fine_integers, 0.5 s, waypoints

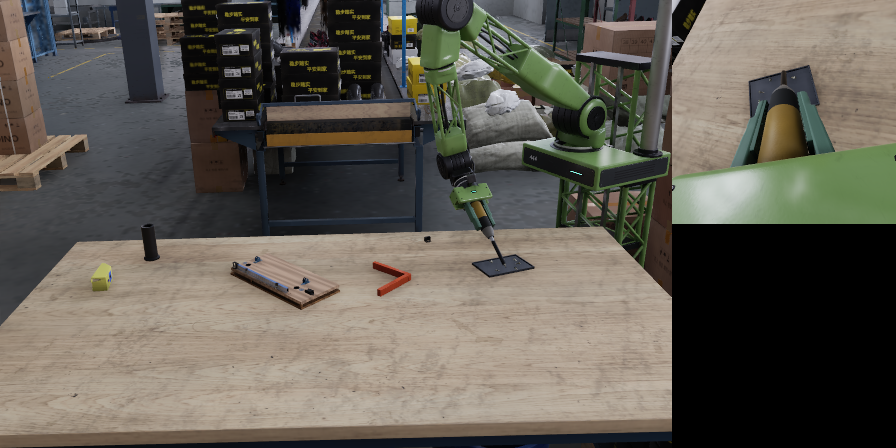R 601 225 98, 7 80 -60, 100 -9 -1, 34. Base. Camera 1764 1705 845, -39 -84 -37, -90 43 -3
60065,22538,9783,-17555,-15952,-8709,3412,0,0,0

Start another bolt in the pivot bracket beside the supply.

63725,23528,14106,-19637,-17853,-6273,2397,-1,-2,-2
